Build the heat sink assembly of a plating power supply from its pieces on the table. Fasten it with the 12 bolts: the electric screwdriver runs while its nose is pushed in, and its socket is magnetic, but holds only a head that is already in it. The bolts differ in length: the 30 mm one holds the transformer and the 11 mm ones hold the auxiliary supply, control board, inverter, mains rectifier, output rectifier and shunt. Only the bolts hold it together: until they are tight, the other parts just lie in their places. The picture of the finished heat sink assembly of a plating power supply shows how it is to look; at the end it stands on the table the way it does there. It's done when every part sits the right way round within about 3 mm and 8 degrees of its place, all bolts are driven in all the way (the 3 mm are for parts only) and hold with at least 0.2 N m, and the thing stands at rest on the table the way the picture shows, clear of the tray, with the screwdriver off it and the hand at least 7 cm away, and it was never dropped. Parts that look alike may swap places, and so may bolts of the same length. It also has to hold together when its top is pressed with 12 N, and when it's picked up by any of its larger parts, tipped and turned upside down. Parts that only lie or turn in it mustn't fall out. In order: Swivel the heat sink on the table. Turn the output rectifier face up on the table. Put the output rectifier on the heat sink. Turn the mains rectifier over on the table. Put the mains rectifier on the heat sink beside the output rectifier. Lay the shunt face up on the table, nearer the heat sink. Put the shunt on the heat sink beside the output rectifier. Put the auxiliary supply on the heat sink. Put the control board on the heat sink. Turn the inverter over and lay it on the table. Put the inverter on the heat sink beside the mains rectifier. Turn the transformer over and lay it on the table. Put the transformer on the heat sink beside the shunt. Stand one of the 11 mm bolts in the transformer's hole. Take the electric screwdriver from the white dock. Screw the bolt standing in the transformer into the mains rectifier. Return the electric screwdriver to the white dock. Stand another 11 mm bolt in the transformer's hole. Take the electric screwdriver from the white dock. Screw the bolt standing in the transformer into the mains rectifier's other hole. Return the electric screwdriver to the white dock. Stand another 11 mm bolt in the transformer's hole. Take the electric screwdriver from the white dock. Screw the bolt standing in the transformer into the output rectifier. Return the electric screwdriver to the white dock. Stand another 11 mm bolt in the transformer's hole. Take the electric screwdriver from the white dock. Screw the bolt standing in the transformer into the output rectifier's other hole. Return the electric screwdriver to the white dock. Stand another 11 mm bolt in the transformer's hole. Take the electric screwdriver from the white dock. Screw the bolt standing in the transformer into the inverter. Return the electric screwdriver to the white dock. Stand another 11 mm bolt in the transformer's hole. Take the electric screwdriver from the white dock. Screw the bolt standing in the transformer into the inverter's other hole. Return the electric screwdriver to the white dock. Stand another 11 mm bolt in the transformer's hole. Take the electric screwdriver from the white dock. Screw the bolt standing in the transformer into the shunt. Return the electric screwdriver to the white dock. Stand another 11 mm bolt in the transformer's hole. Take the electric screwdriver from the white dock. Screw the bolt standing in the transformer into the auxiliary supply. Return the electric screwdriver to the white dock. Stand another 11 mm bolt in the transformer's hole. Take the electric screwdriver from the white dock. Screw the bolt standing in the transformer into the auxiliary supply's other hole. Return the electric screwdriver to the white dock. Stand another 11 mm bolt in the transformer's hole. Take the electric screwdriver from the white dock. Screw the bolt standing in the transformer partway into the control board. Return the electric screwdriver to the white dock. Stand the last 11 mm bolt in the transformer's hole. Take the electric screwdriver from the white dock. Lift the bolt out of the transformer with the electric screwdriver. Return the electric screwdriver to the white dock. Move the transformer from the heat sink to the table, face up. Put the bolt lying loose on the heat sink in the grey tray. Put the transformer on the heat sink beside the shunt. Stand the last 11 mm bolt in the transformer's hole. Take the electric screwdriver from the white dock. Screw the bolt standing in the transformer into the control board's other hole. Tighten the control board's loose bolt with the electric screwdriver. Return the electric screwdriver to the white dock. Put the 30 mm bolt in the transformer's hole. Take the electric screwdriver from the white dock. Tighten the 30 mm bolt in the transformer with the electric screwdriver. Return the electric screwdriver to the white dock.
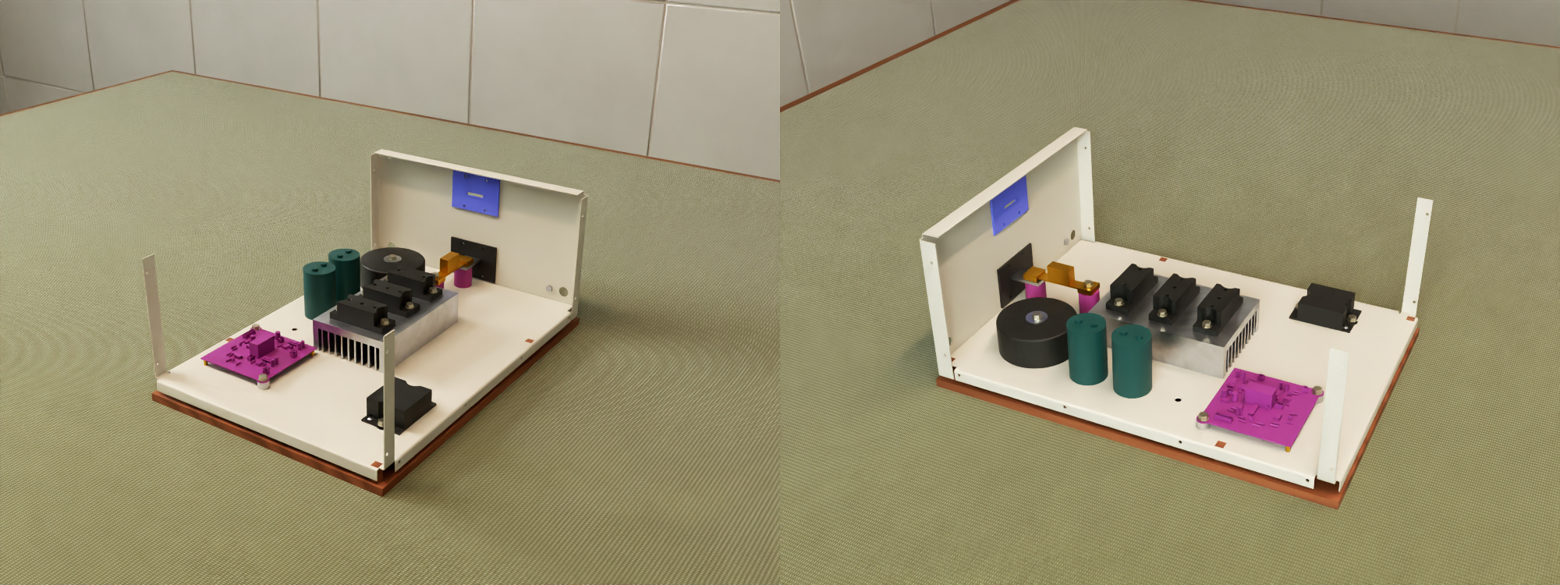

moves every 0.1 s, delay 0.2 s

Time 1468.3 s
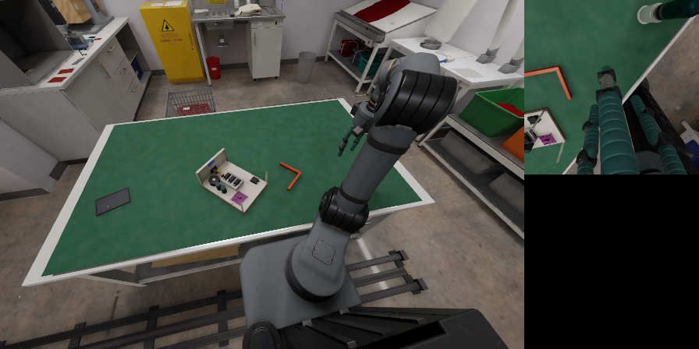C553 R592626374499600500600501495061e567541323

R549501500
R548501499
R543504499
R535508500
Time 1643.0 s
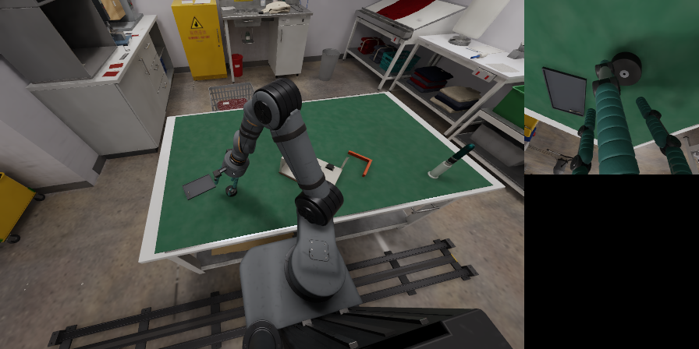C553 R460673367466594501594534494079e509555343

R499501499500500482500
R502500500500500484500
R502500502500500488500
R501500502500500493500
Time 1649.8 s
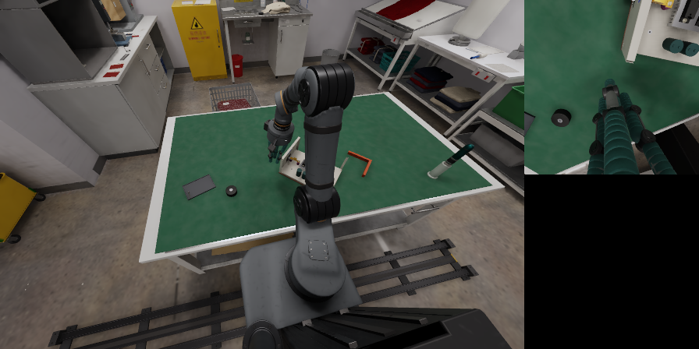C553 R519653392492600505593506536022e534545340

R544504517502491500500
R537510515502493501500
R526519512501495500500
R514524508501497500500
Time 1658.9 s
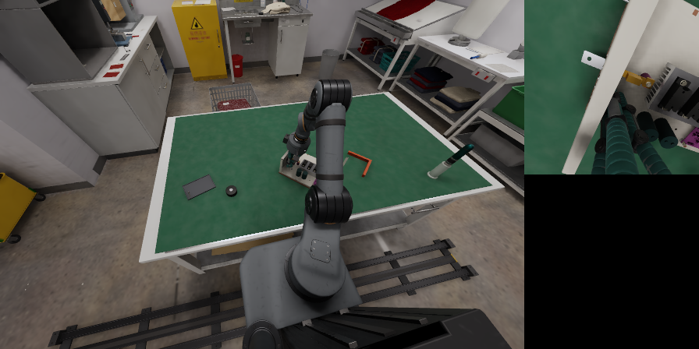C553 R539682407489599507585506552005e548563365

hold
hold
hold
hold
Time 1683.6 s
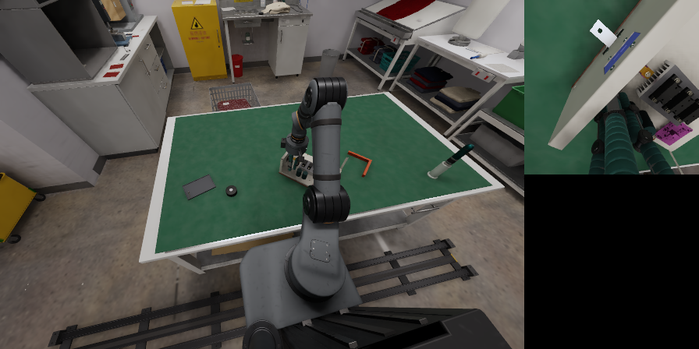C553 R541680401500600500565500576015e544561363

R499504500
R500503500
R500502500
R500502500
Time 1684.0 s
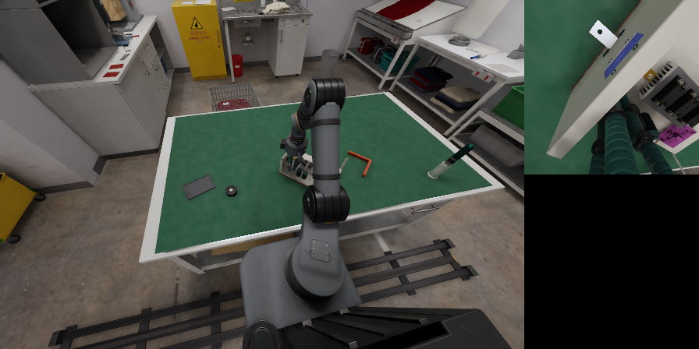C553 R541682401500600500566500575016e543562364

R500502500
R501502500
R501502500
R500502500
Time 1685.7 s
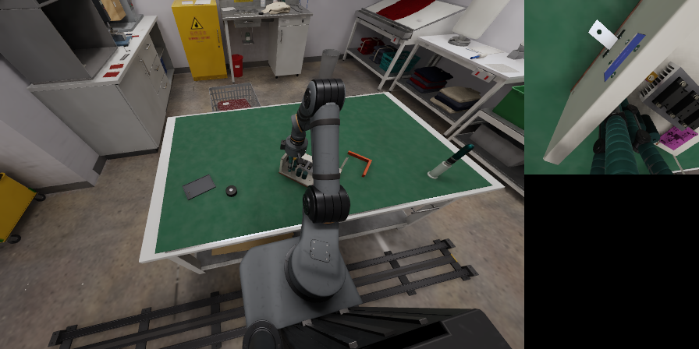C553 R541683401500600500566500575010e543563365

hold
hold
hold
hold
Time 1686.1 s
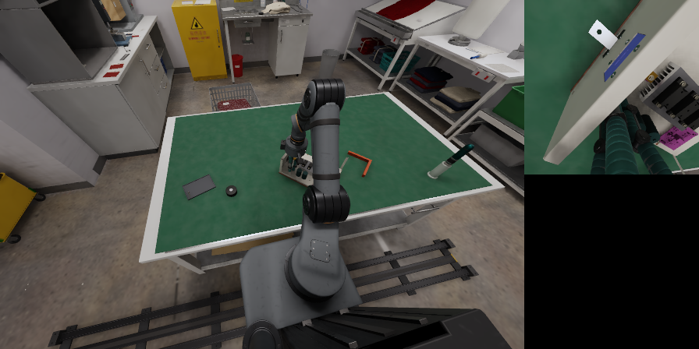C553 R541683401500600500566500575009e543563365

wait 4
R500498500
R500495500
R501492499
R502488499
R502482498
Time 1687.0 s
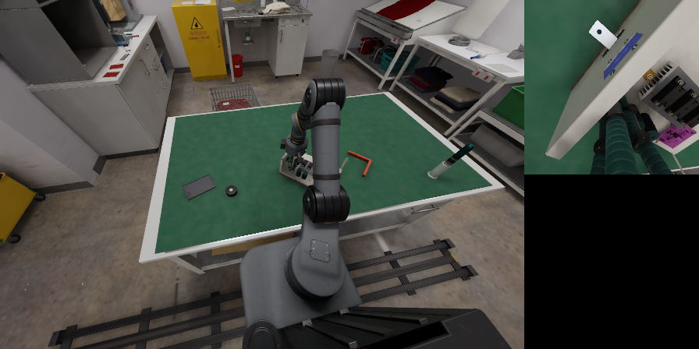C553 R541682401500600500566500575009e543562364

R503478498
R503477498
R502480499
R501487499
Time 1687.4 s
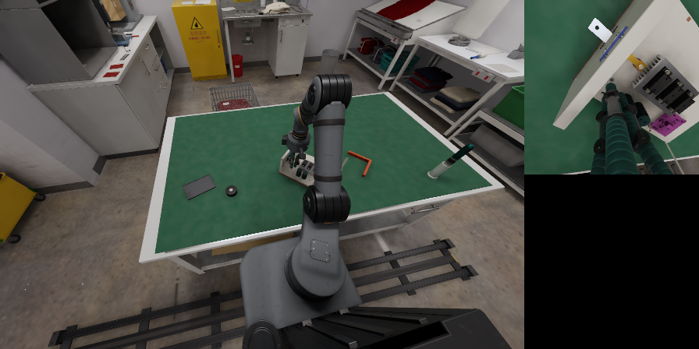C553 R542675400500600500566500575009e544558360

R501493499
hold
hold
hold
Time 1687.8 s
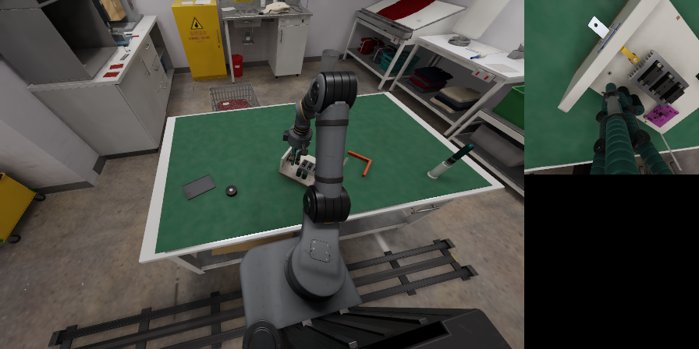C553 R543668399500600500566500575009e545555356

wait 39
R500497500
R500491500
R499482500
R498472500
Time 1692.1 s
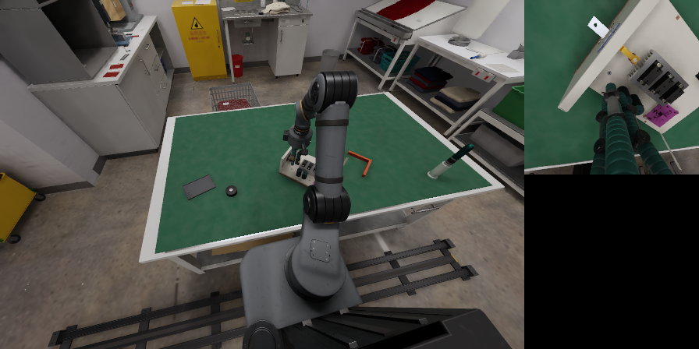C553 R543668399500600500566500575009e545555356

R493468499499498500500
R484471497499496500500
R473480495499493500500
R461490494500490500500
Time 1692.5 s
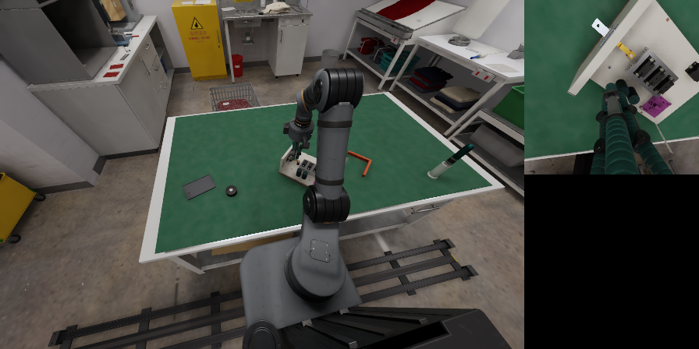C553 R541657400500600500565500576009e544551350

R454497493500488500500
R451499492499487500500
R451500491499487500500
R451500491500487501500
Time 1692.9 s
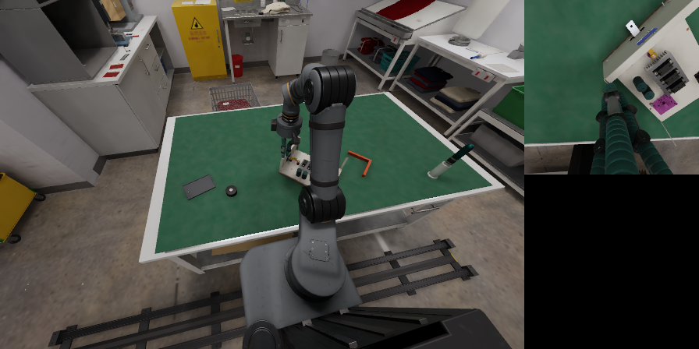C553 R526651397500600500554500584009e536548347

R451500492500487501500
R451500492500487501500
R451500491500487500500
R451500490500487500500
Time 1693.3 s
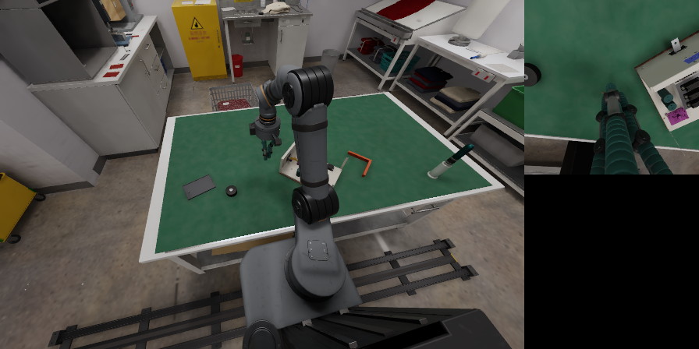C553 R505651393500600499536501593009e524549346

R450500491500486501500
R451500492500487501500
R451500492500487501500
R451500492500487501500
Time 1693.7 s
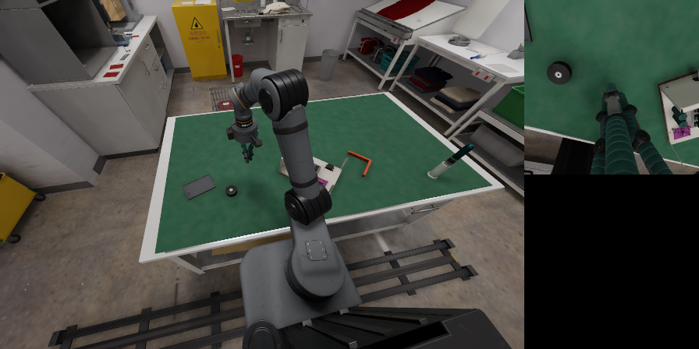C553 R483651389500600499516501599009e512551346

R451499493501487501500
R451500493501487500500
R452504492500488500500
R456510493500489501500
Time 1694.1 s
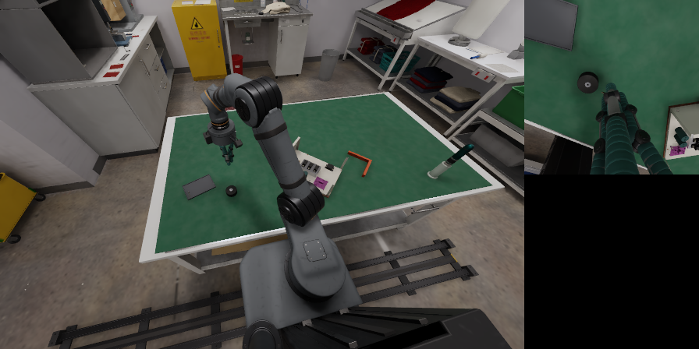C553 R461651385500600499496501600009e498555345

R461519494501490501500
R467530495501491501500
R472538496500492501500
R476543497500493501500
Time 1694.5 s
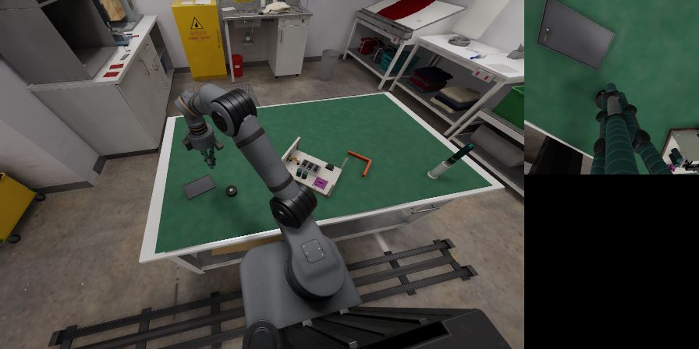C553 R442655382501600499479501598009e483563346

R478542497501494501500
R479539497501495502500
R483532498501496501500
R489522500500497501500
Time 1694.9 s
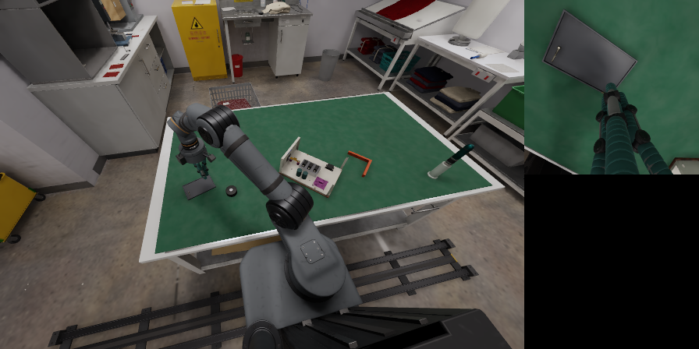C553 R431673380501600499468502595009e472575347

R493512500
hold
hold
R501500500
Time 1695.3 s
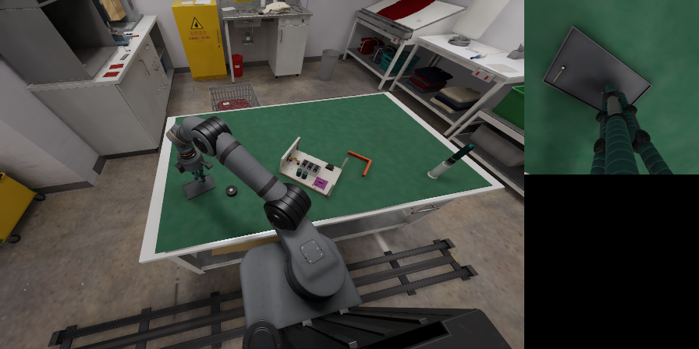C553 R425683379500600499463501593009e467583348

hold
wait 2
R500501500
R500503500
R500504500
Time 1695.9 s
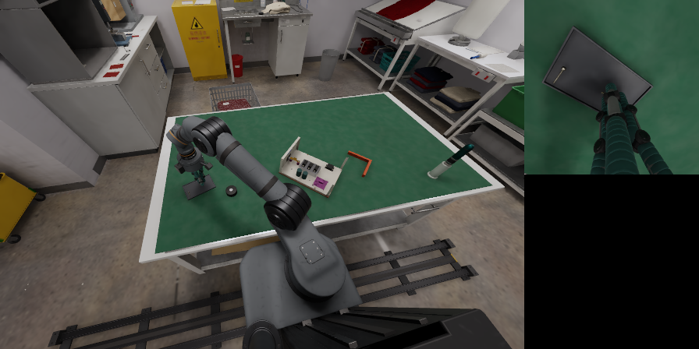C553 R425684379500600499463501593009e467583348

R500504500
R500504500
R500504500
R499503500
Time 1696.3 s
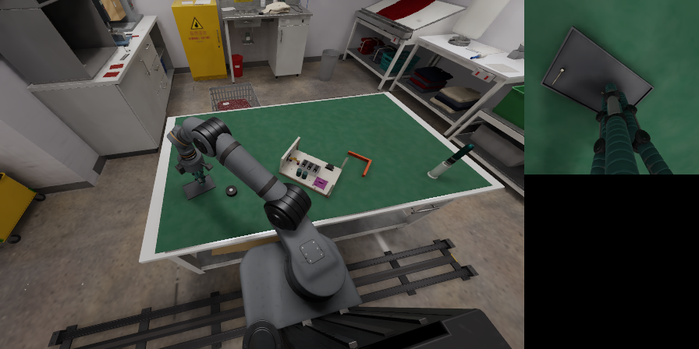C553 R425685379500600499463501593009e466584349

R499502500
R500501500
R500502500
R500502500
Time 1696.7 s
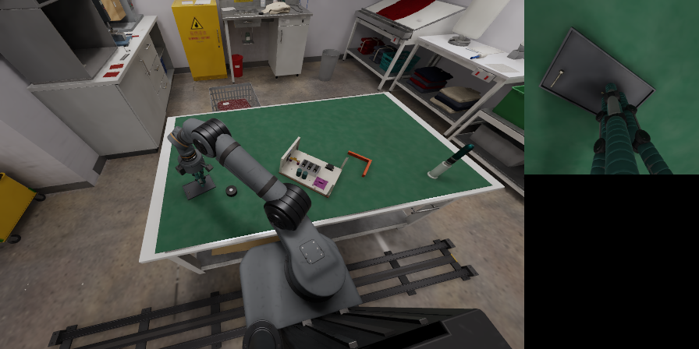C553 R425687379500600499463501593009e466585349

R500502500
R500502500
R500500500
hold
hold
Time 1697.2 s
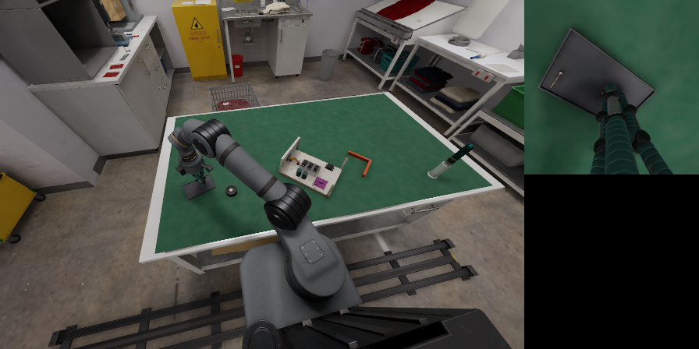C553 R425687379500600499463501593009e466585349

hold
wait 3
R500500500500500500514
R500500500500500500508
hold
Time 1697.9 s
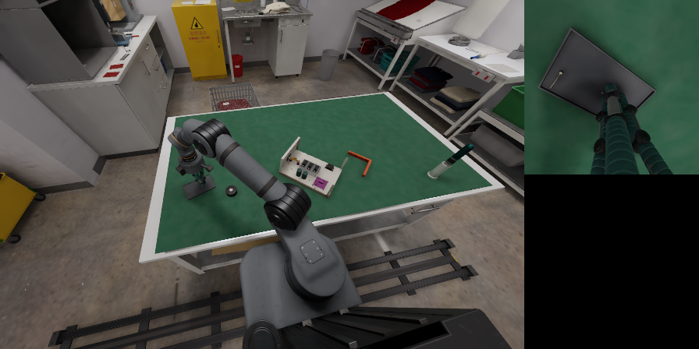C553 R425687379500600499463501593009e466585349

hold
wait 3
R501500501
R500499500
R500498500
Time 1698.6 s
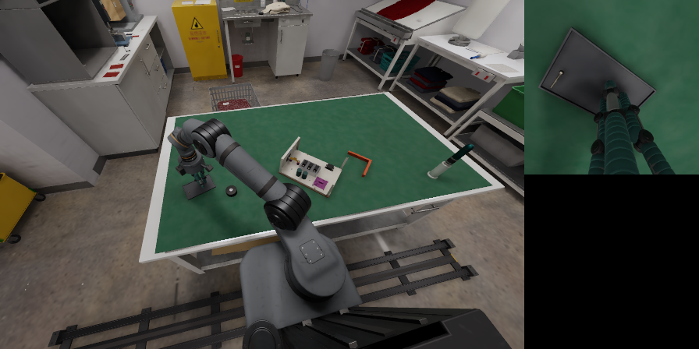C553 R425687379500600499463501593017e466585349

R500496500
R500493500
R500491500500500500540
R500490500500500500540
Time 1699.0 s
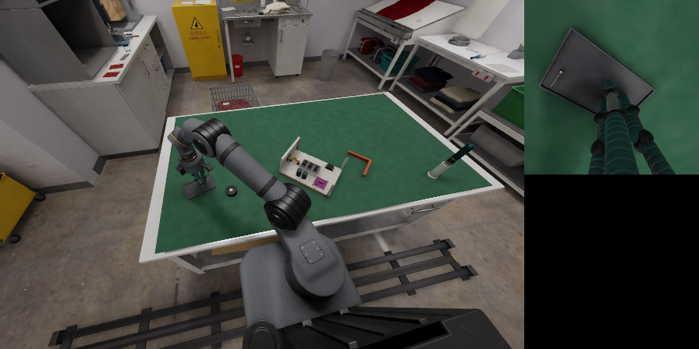C553 R425686379500600499463501593017e466584349

R500490500500500500540
R500490500500500500534
R500490500
R500491500
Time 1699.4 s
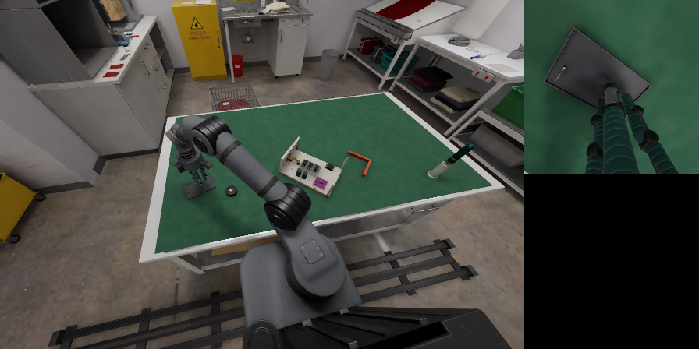C553 R425682379500600499463501593035e467582348

R500492500
R500494500
hold
hold
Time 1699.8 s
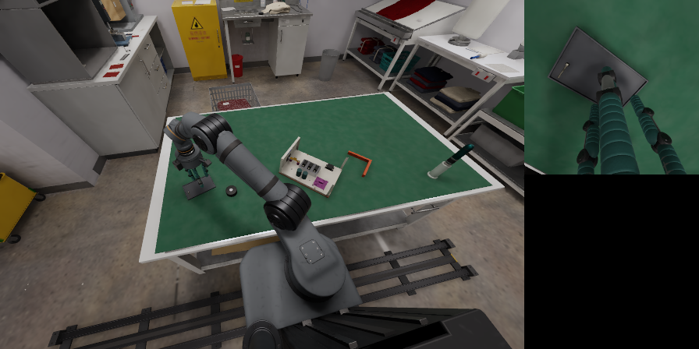C553 R425678379500600499463501593060e468579348

hold
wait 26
R500499500500500500510
R505499498500504500500
R511499496500511500500
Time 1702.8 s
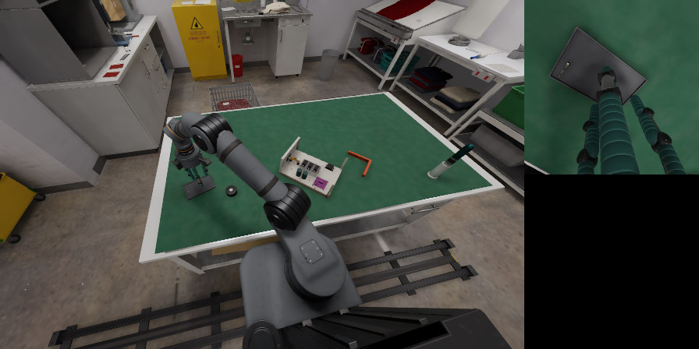C553 R425677379500600499463501593059e468579347

R521499494500520500500
R530499492500529499500
R537498489500536499500
R540498488500539500500
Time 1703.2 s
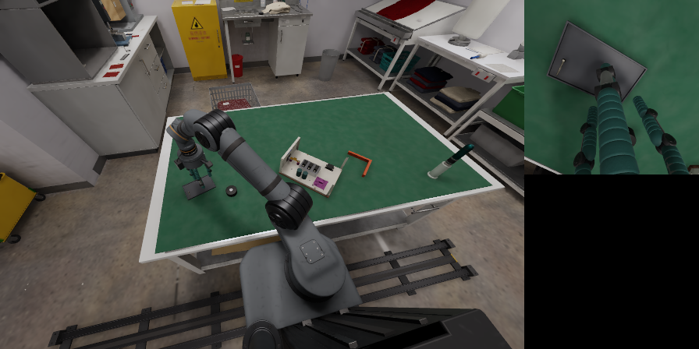C553 R430677378500600499480501598069e471575347

R542498488500540500500
R542498488499540500500
R538498488499538499500
R534498489499535499500
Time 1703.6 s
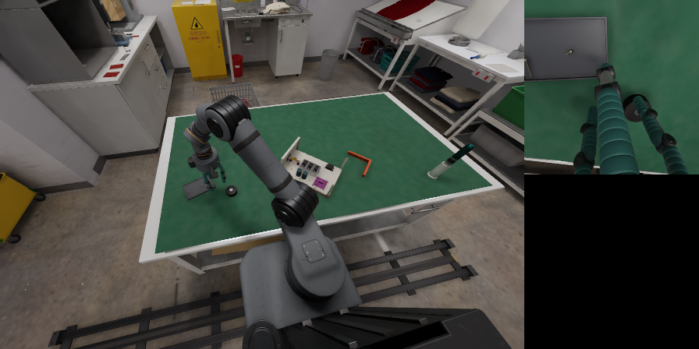C553 R447676373500600500536500593069e482564345

R526499491499526499500
R517499495499516499500
R508499498500508499500
hold
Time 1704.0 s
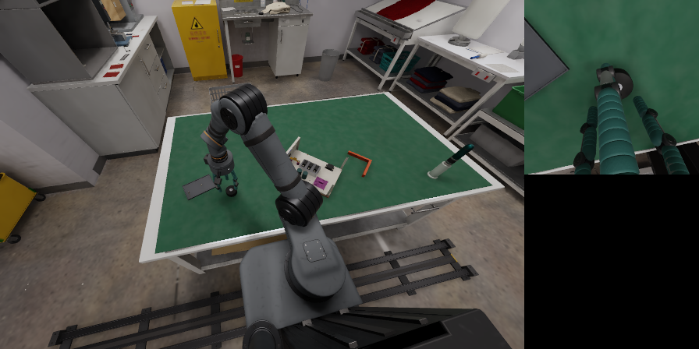C553 R462675368500600500577500564069e491557343

hold
hold
hold
hold
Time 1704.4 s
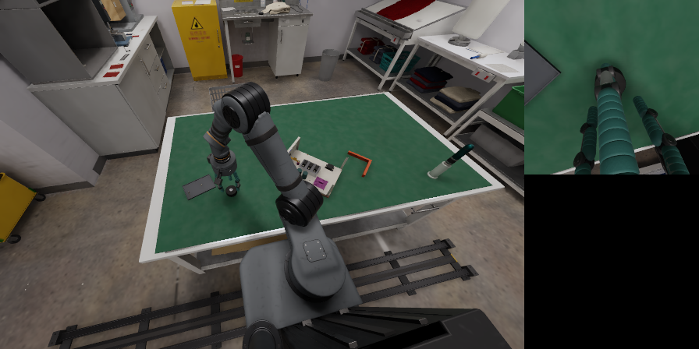C553 R464675368500600500582500558069e493557343

hold
R500503500
R500506500
R500511500
R500515500
R500516500
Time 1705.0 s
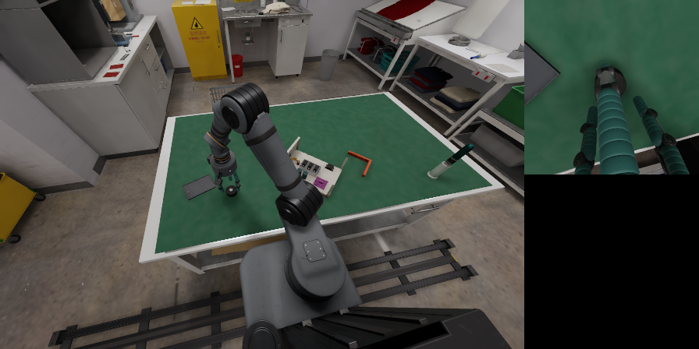C553 R464676368501600500581500558069e492557343

R500515500
R500511500500500501500
R500506500500499501477
R500502501
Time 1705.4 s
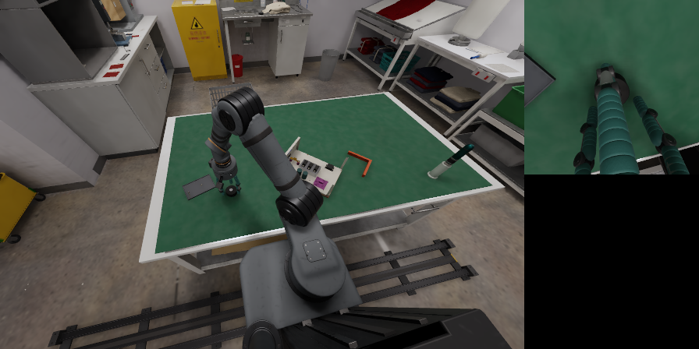C553 R464683368501600500581500558069e489561346

R500501500500500500500
R500501500
hold
hold
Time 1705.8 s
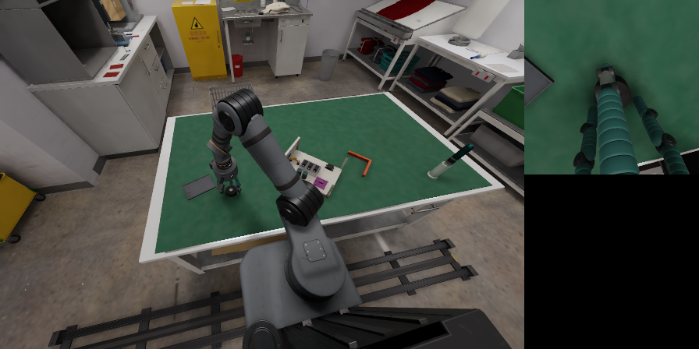C553 R464685368500600500581500559069e489562346

hold
hold
hold
hold
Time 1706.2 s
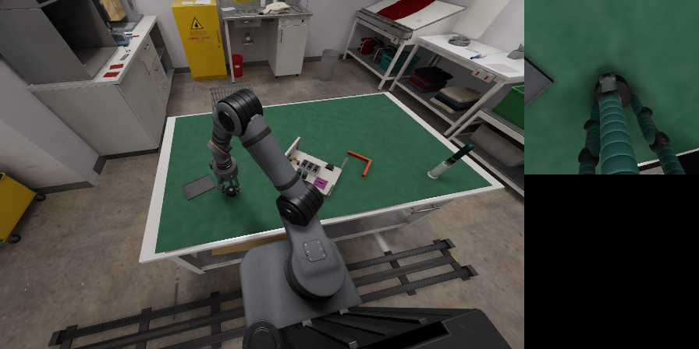C553 R464685368500600500581500559055e488562346

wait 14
R500499500
R500496500
R501490501
R503481501
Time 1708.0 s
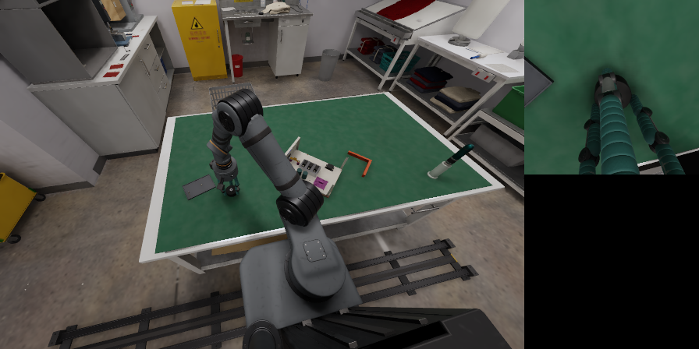C553 R464685368500600500581500559054e489562346

R506472502
R510464504
R513459506
R515456507
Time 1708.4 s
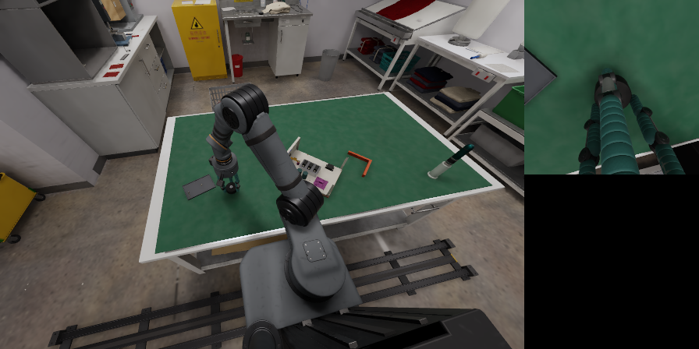C553 R465677368500600500581500559054e493557344

R517456508
R521460509
R525467511499500499500
R531477514
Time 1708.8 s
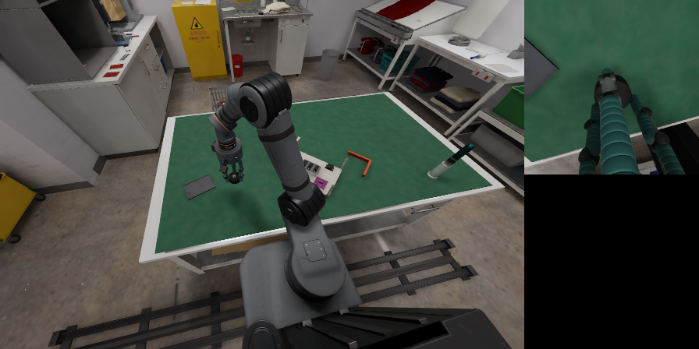C553 R471658371499600500581501559054e505549338

R537487517
R541495519
R544499520
R545500519
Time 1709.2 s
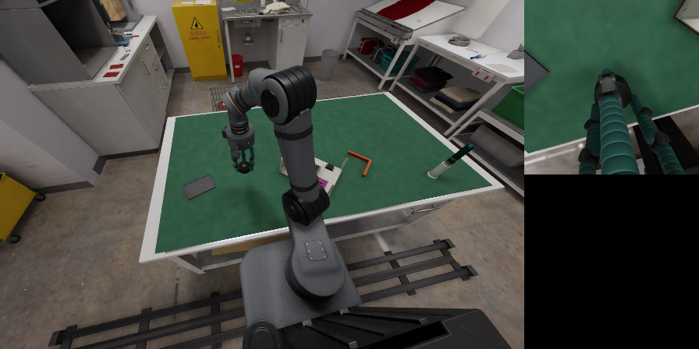C553 R485647377500600499581501559054e516545336

R545500519
R545500519
R546500520
R546500520
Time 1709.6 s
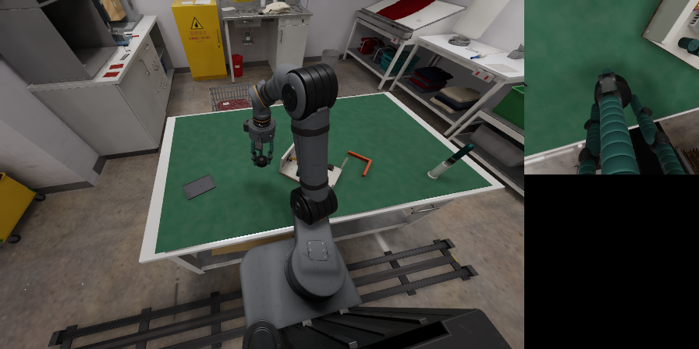C553 R504647386499600499581501559054e526545339

R546500519
R545500518
R543503518
R537510515
